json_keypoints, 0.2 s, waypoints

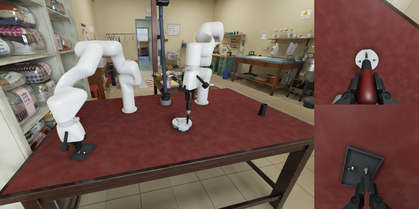R 508 -607 50, -18 1 -98, -8 -100 0, 8. L 441 25 232, 0 -1 -100, 50 -87 0, 30. Camera 1170 -324 527, -89 19 -41, 21 98 -2
{"right": {"points": [529.4, -608.3, 168.2, 509.3, -592.6, 50.1, 506.9, -620.9, 50.1]}, "left": {"points": [441.5, 25.3, 352.1, 453.9, 2.7, 232.2, 428.7, 46.3, 231.9]}}

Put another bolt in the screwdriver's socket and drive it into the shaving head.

{"right": {"points": [529.4, -608.3, 168.5, 509.4, -592.2, 50.3, 506.9, -621.3, 50.4]}, "left": {"points": [441.9, 25.3, 351.1, 446.6, 15.9, 231.1, 436.6, 33.2, 231.0]}}
